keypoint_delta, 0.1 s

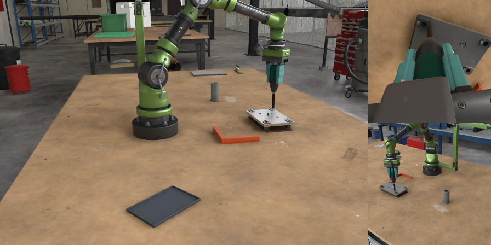R 351 279 1350, 1 100 1, 62 0 -78, 34. Camera 1199, -1 32 95, 100 2 0

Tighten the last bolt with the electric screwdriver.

R500508500519500473476500527
